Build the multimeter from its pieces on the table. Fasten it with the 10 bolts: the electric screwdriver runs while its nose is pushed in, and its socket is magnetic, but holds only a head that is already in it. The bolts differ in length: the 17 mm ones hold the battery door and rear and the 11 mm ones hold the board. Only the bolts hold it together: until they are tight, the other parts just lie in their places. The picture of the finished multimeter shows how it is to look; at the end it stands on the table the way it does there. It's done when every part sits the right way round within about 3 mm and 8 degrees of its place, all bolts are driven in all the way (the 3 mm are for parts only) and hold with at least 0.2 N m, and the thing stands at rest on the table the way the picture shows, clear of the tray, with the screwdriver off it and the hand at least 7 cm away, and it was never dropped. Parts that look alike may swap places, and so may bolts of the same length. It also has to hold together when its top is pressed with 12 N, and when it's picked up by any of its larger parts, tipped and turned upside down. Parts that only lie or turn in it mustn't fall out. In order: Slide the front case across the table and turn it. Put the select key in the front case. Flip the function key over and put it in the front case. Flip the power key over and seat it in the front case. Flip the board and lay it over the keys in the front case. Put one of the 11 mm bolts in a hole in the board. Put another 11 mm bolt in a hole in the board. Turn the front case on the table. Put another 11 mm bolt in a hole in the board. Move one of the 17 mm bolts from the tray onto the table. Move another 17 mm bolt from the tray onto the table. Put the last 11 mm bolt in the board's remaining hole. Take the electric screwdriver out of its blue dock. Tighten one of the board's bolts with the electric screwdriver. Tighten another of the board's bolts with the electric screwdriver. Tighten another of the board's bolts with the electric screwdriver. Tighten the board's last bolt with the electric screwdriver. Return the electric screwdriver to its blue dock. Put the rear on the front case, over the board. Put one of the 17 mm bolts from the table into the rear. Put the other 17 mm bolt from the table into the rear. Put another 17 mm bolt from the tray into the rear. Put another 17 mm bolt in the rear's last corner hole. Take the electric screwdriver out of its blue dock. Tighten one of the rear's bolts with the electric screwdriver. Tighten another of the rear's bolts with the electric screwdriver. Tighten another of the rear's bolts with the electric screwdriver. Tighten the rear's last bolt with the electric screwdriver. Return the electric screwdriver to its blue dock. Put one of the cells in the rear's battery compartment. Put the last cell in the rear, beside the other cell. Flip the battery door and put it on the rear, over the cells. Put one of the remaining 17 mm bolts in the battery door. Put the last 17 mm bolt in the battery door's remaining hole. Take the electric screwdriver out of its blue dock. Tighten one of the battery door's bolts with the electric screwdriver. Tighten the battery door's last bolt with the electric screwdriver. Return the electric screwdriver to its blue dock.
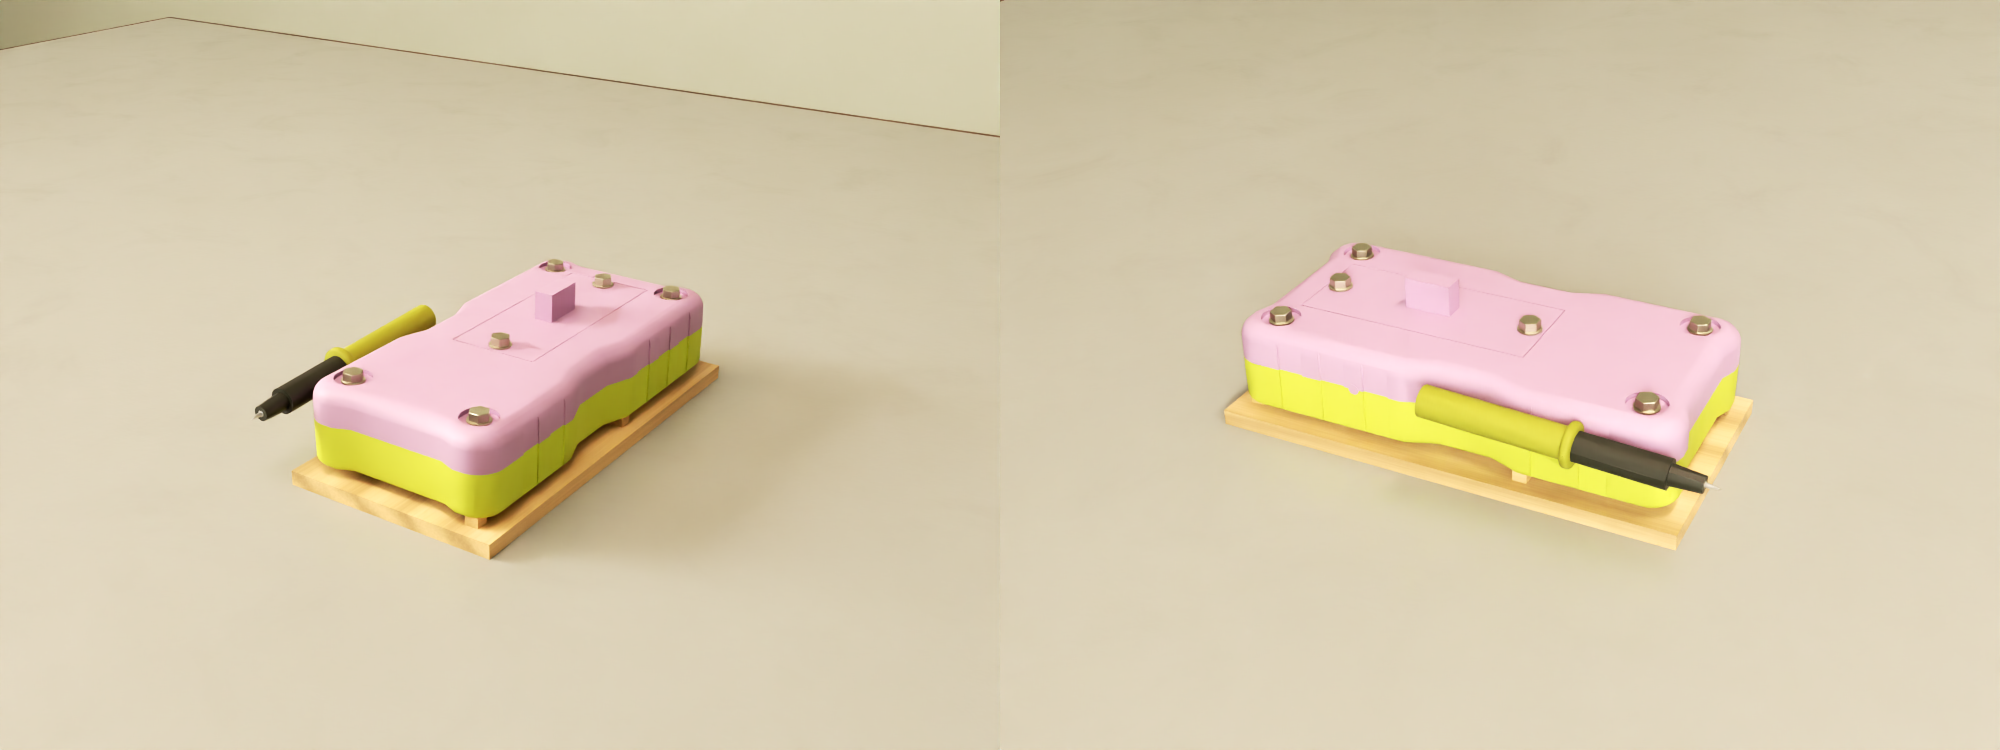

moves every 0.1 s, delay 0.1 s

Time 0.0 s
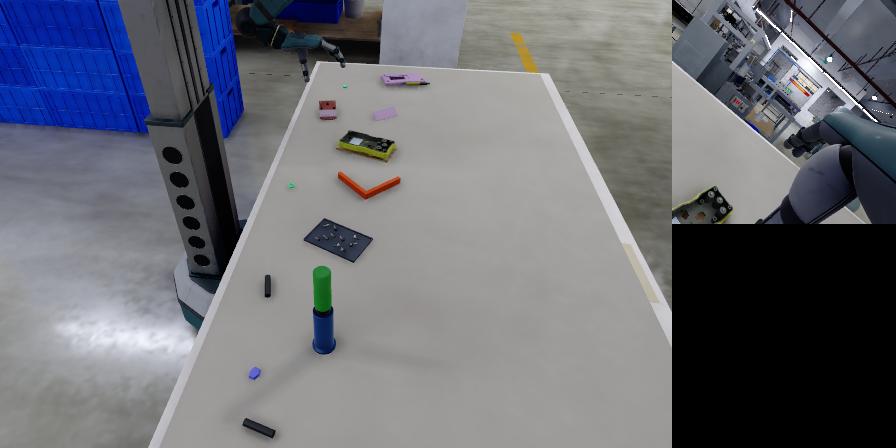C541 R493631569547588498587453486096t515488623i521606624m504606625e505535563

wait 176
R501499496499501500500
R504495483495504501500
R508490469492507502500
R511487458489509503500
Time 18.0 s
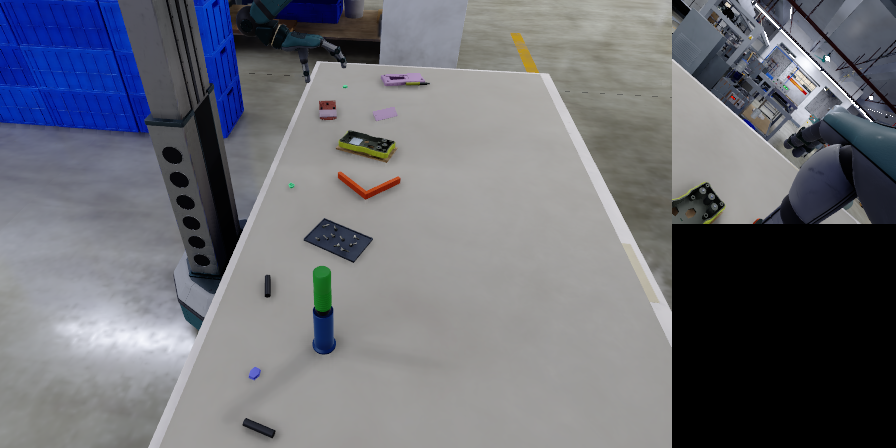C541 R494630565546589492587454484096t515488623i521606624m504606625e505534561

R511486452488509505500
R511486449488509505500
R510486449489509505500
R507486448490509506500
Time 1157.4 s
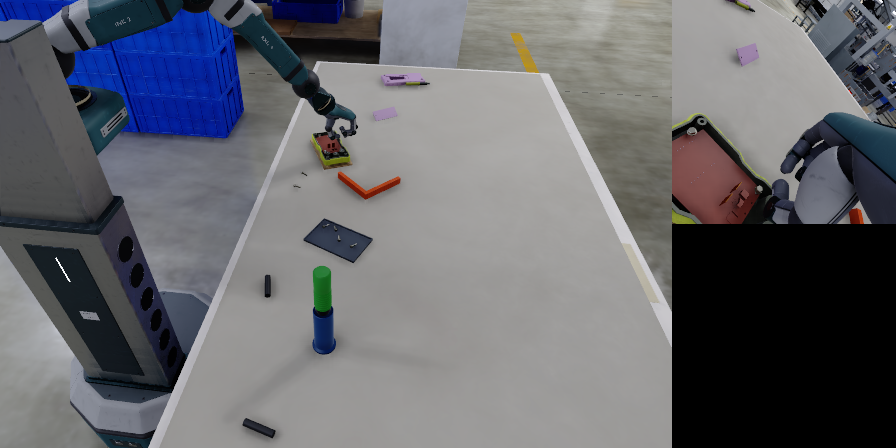C541 R505681558500600500593500538002t517534606i518560608m507544574e423565520

R499487500
R500493500
hold
hold
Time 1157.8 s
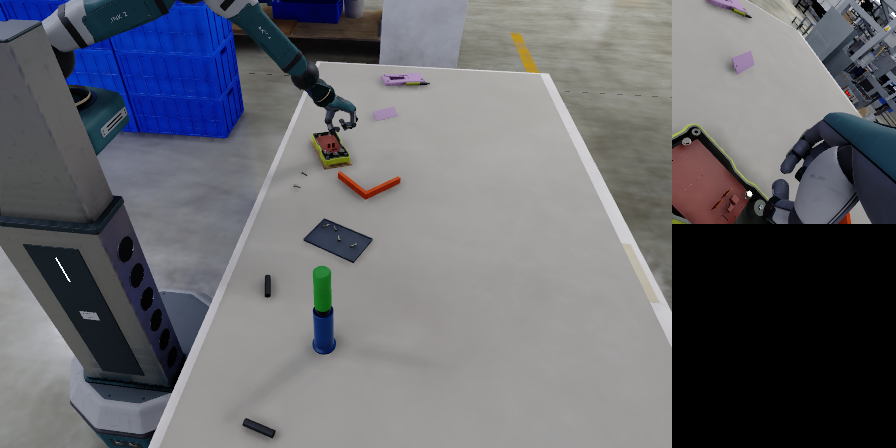C541 R505675558500600500593500538002t517534606i518560608m507544574e422560520

hold
Rt501500501
Rt510504503i500504500m499501504
Rt532518501i501510500m499506514
Rt543534491i503515498m498521527
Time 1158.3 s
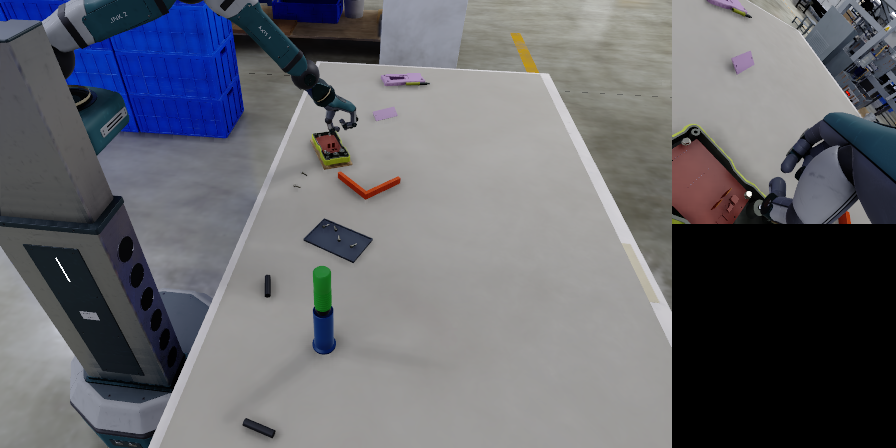C541 R505675558500600500593500538002t524536608i518562608m506544577e422560520

Rt537546477i503512498m499533529
Rt515545471i503509498m500527519
Rt498531479i502506499m500516508
Rt499514489m500511503
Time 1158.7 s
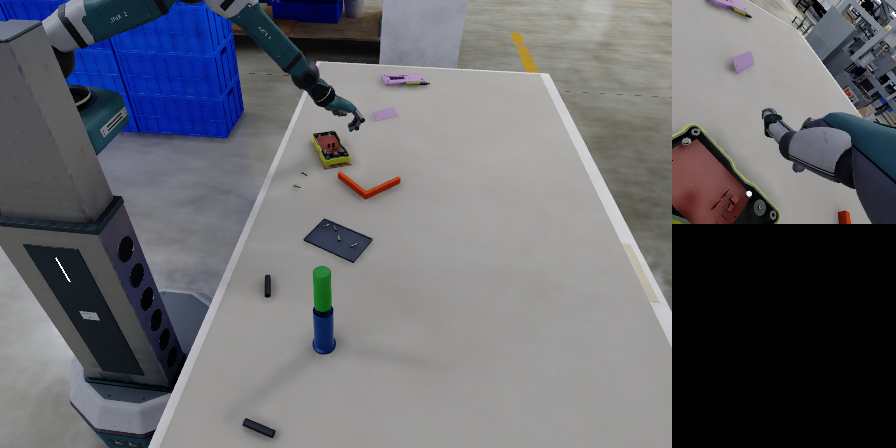C541 R505675558500600500593500538000t569581589i522576605m505573608e422560520

Rt499505496
Rt499501501
Rt498501501
hold
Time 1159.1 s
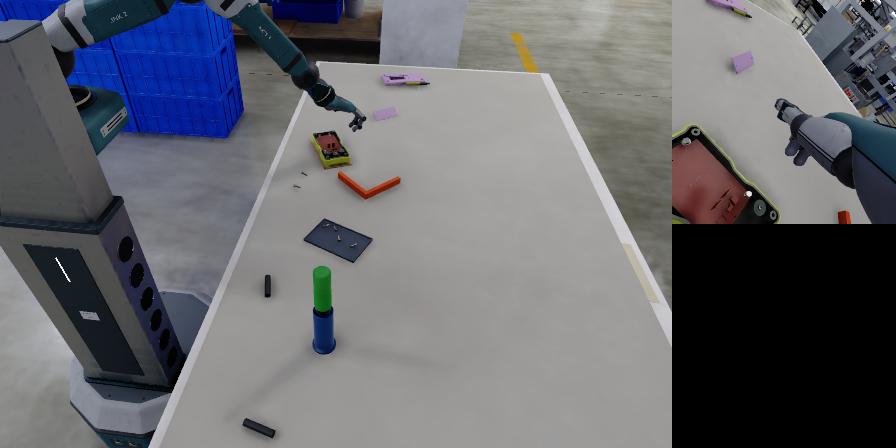C541 R505675558500600500593500538000t566595579i523580605m505584611e422560520

hold
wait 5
R500490500
R500475500
R500461500
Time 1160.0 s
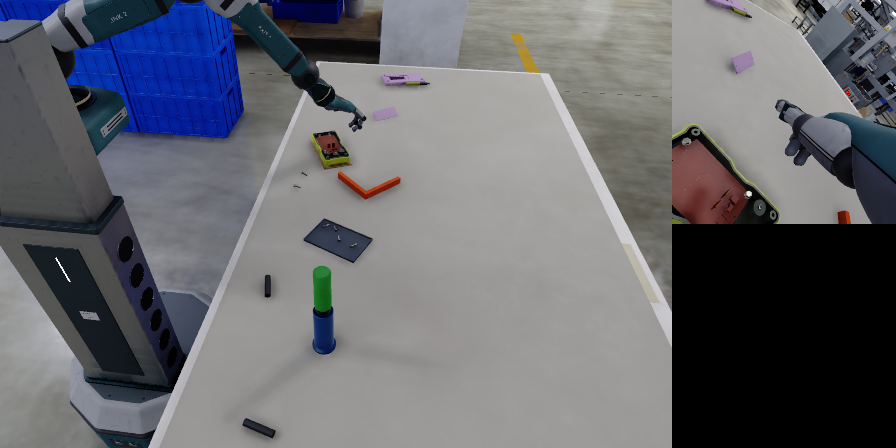C541 R505674558500600500593500538000t564596580i523580605m505584611e422559520

R500453500
R499448501
R499446501
R499447500
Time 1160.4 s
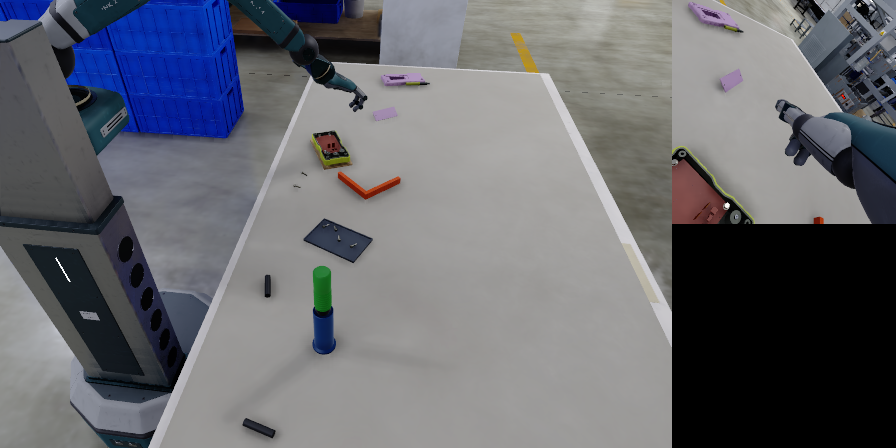C541 R505659558500600500593499538000t564596580i523580605m505584611e417547518

R501447499
R501448496501501500500
R500449492502504500500
R499461483505508499500
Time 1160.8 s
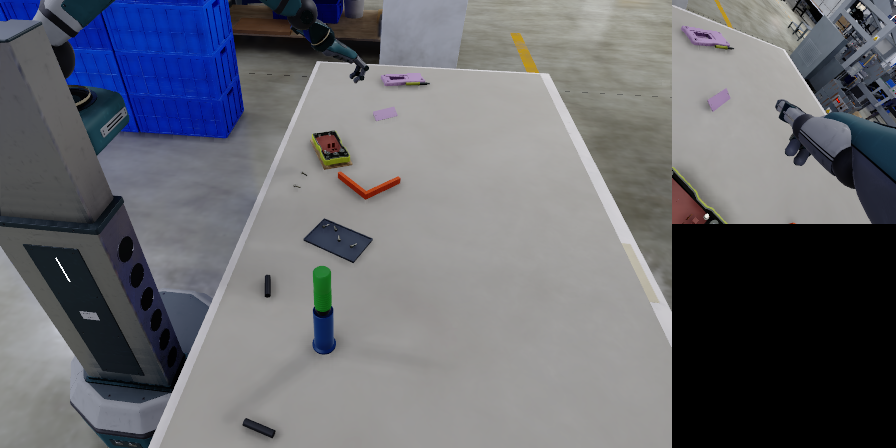C541 R505634558501600501593499537000t564596580i523580605m505584611e410536515

R499477473508512497500
R499491466509515496500
R499497464510515496500
R499500464510515496500
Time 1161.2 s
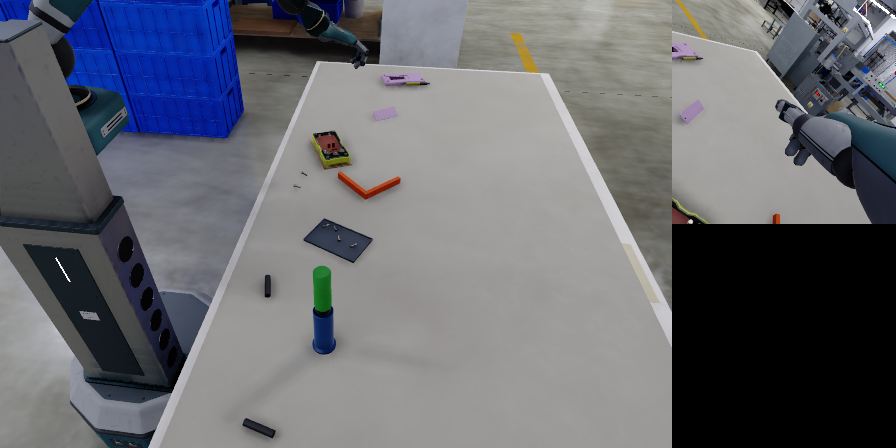C541 R505623550504600509597493525000t564596580i523580605m505584611e403527508

R499501463510515496500
R499502463510515495500
R499501463511515495500
R498501464511515495500
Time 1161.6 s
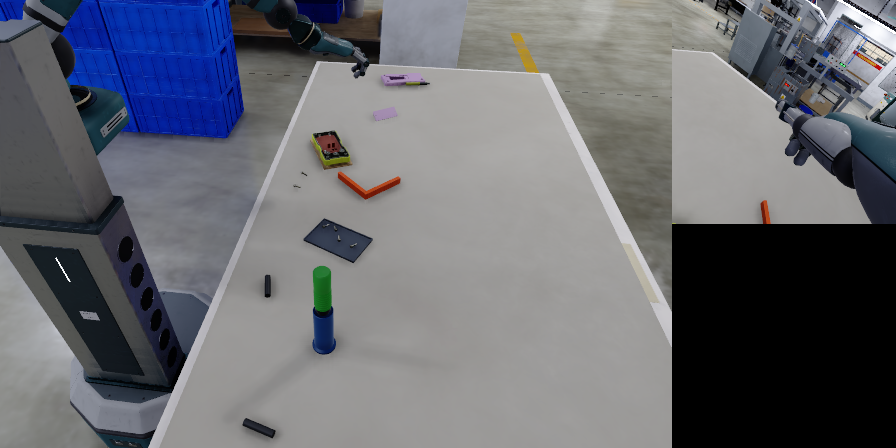C541 R505623534516596523599484499000t564596580i523580605m505584611e400523502

R498500464511514495500
R498500463511514495500
R498501463511514494500
R498501463511514494500
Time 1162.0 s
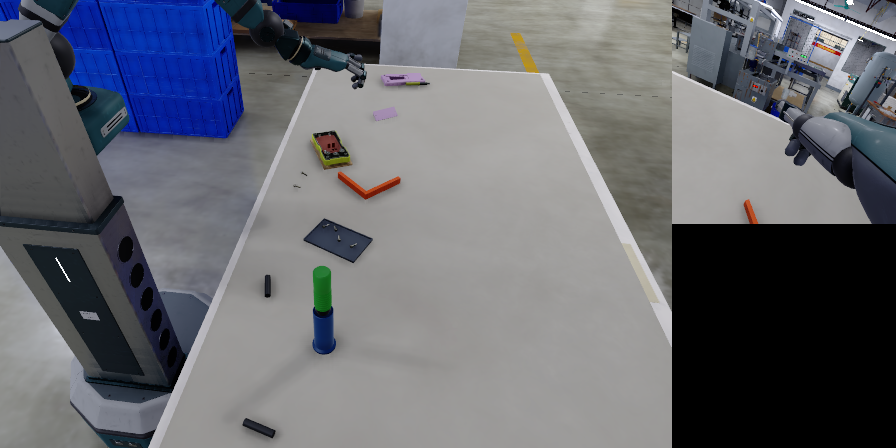C541 R504622522527591533595480478000t564596580i523580605m505584611e399521497

R497502463511514494500
R498502463511513493500
R498502463511513493500
R498502462511513493500
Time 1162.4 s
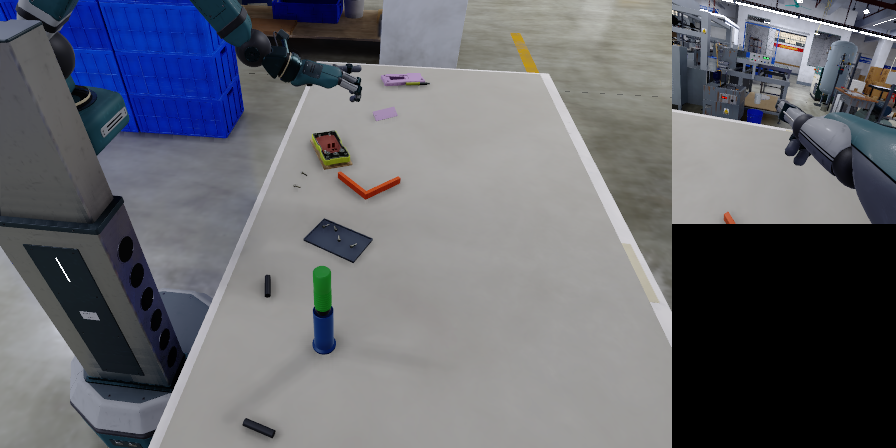C541 R503622505544580540585477453000t564596580i523580605m505584611e399521492

R498502462511513492500
R498502462512513491500
R498502463512512492500
R498502462512512491500
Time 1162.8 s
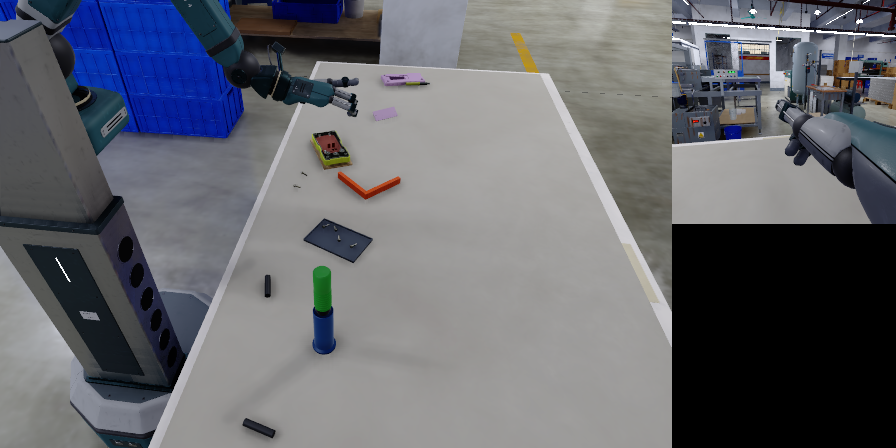C541 R503623490560567543572477435000t564596580i523580605m505584611e401523487

R497503462511512491500
R497503462512511490500
R498502462512511490500
R498502462512511489500
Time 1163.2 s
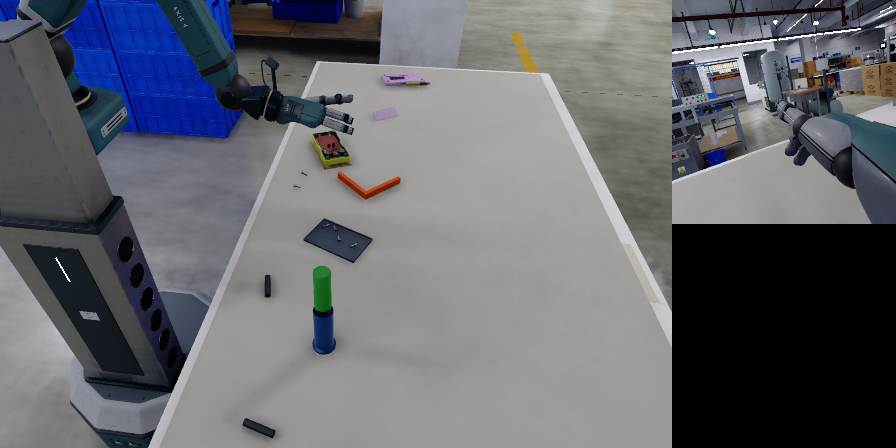C541 R503623475575551542557481420000t564596580i523580605m505584611e405526481

R498503461511510489500
R498503461511510489500
R498502460512509488500
R498502460512509487500
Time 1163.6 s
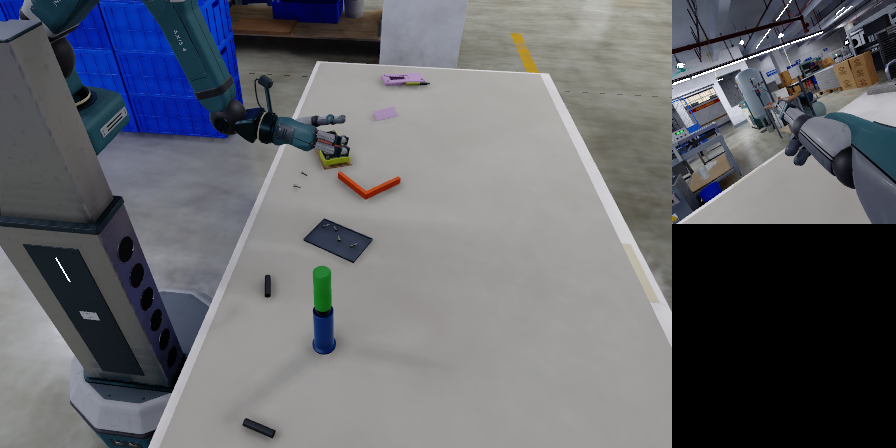C541 R502623460587531537542487410000t564596580i523580605m505584611e409532474

R498502460511509487500
R498503461511508488500
R498503462510507488500
R499502472507505491500
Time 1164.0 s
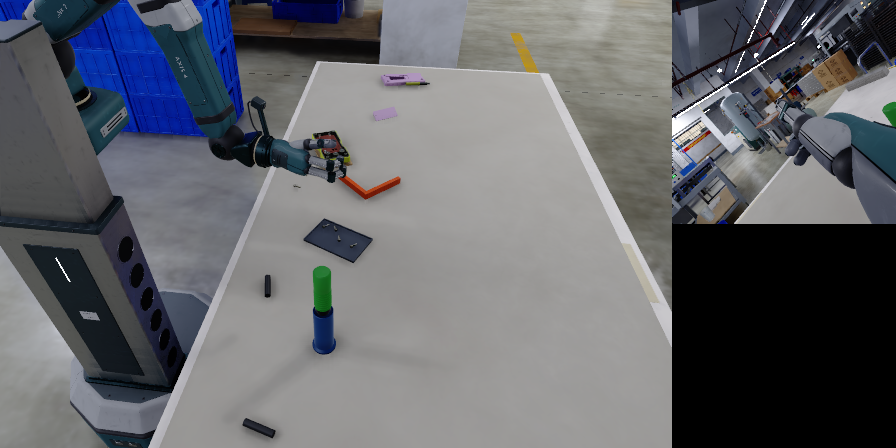C541 R502623443595509529530496405000t564596580i523580605m505584611e413540466

R499501486
R499500496501501499500
hold
R499500499
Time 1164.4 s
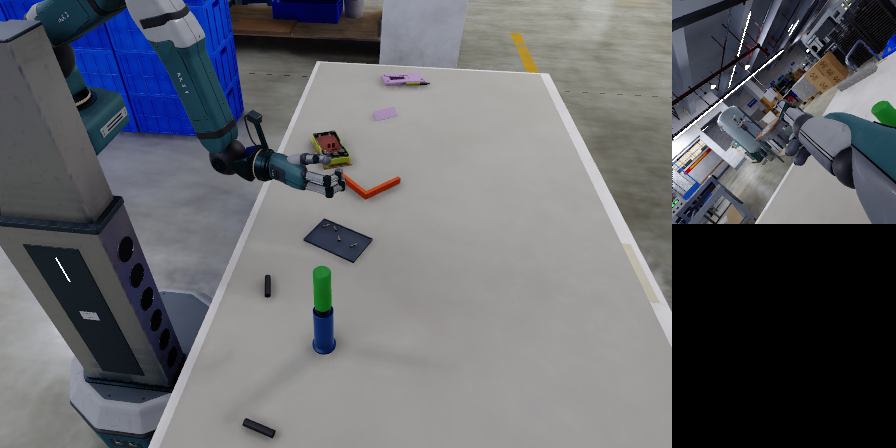C541 R502623436597500526526500403000t564596580i523580605m505584611e415544462

B499500500
B492500500
B480500500
B466500499
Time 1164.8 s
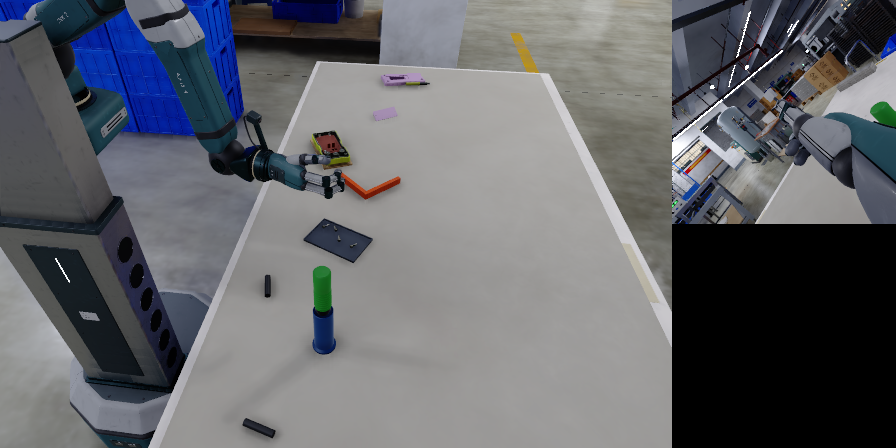C541 R501623436597500525525500403000t564596580i523580605m505584611e414544461

R500500497 B454500499
R500500498 B445500499
B439500499
B434500498
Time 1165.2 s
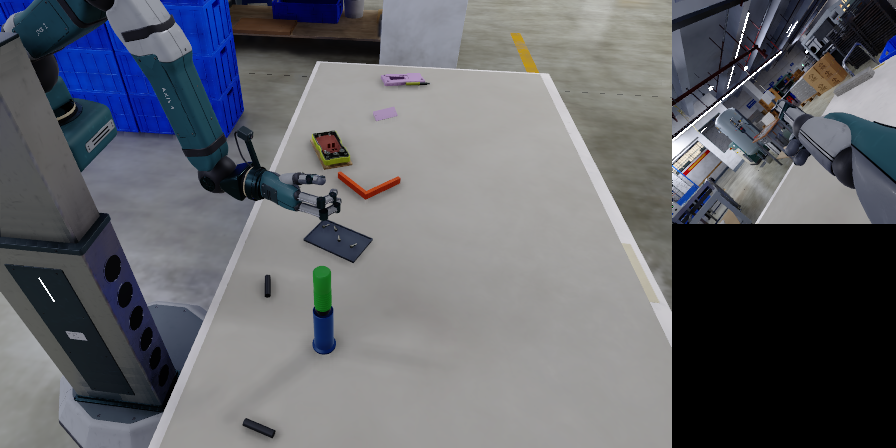C541 R499623420597500525525500403000t564596580i523580605m505584611e412544444

B433500498
B434500499
B439500499
B445500499
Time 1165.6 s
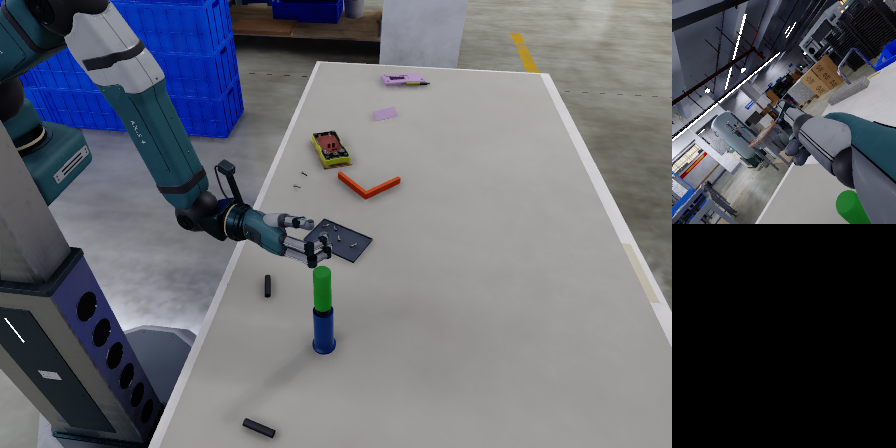C541 R495623389597500525525500403000t564596580i523580605m505584611e408544417

B454500499
B466500499
B478500500
R500499503
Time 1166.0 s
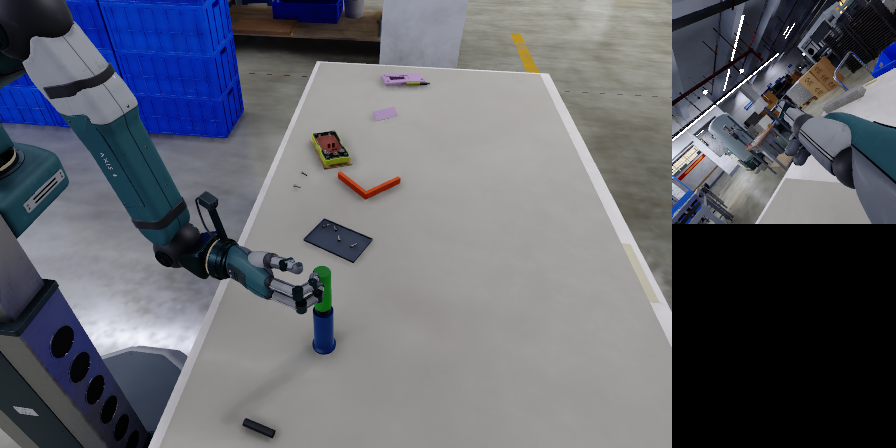C541 R492623371597500525525500403000t564596580i523580605m505584611e405544397

hold
hold
hold
hold
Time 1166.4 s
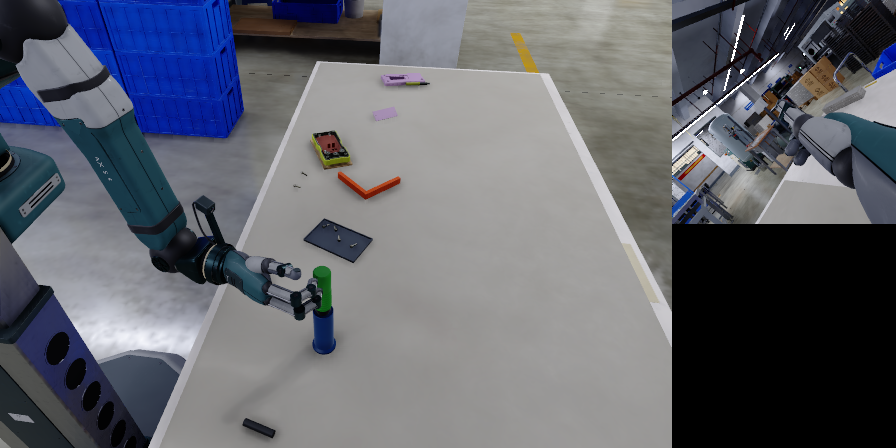C541 R491623368597500525525500403000t564596580i523580605m505584611e405543395

hold
hold
hold
hold
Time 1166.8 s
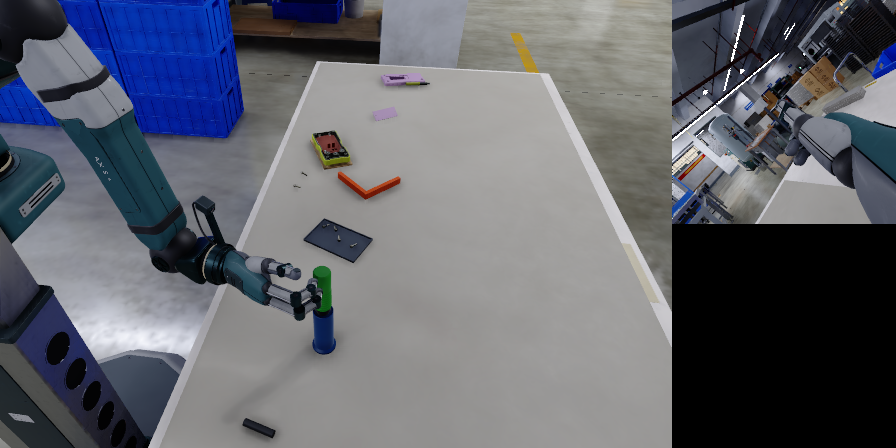C541 R491623368597500525525500403000t564596580i523580605m505584611e405543395

hold
hold
R500504500
R500515501
R500527502
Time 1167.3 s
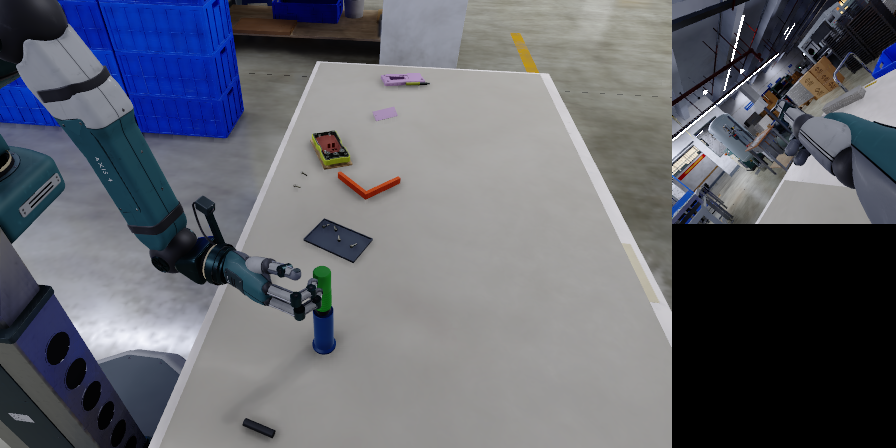C541 R491623368597500525525500403000t564596580i523580605m505584611e405544395

R500536502
R500538502500500500500
R499533502
R499523501500500500500
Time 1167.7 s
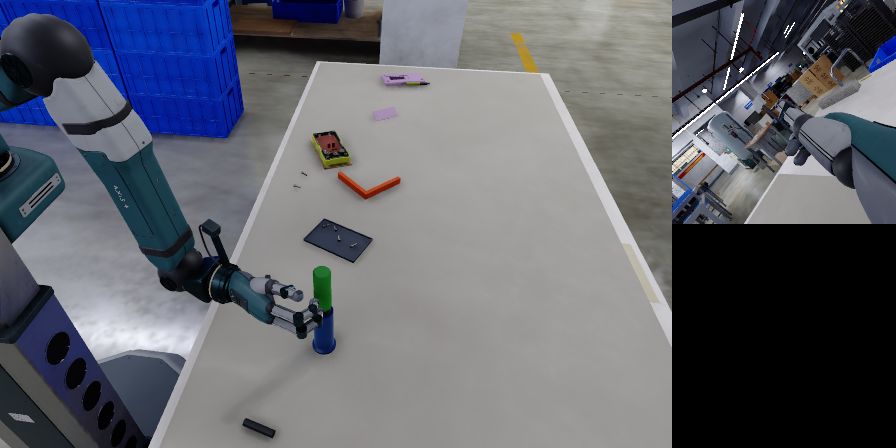C541 R491637369597500525525500403000t564596580i523580605m505584611e411555393

R499511500
R500503500
hold
R500500500
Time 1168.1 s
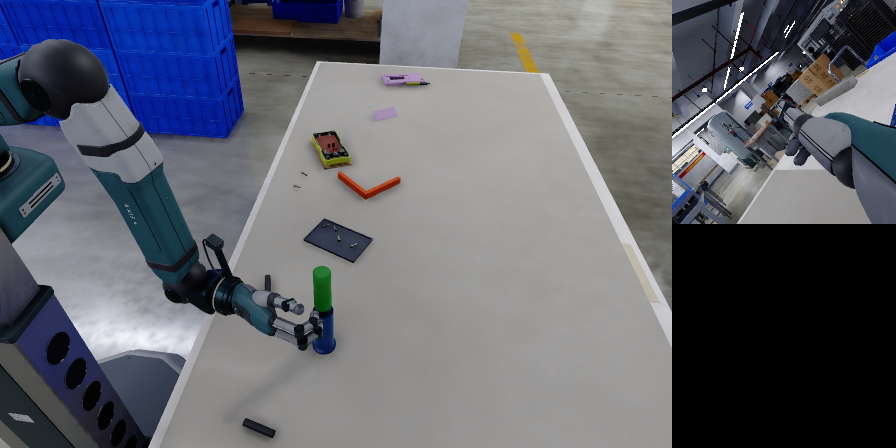C541 R491643369597500525525500403000t564596580i523580605m505584611e413561392

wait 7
R504505504500499500500
R510513511500497500500
R517515521500495500500
R522510530500494500500
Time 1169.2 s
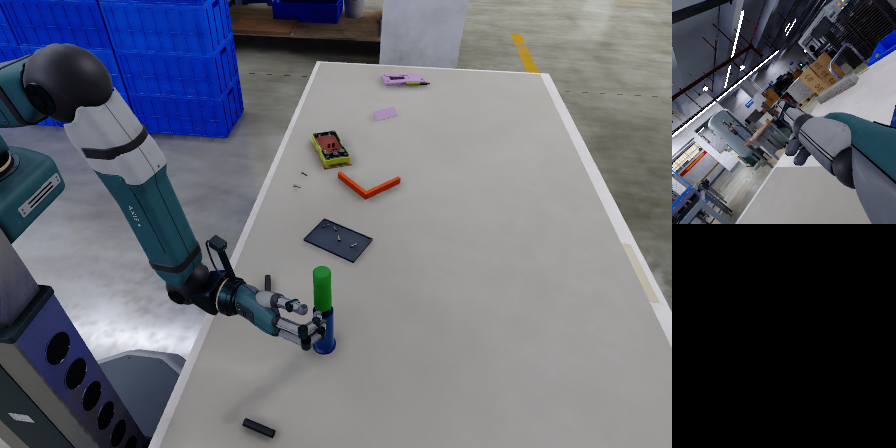C541 R492644370596500526526500404000t564596580i523580605m505584611e414563393

R520504532500494500500
R515501530500494500500
R510500525500495500500
R507500521500496500500
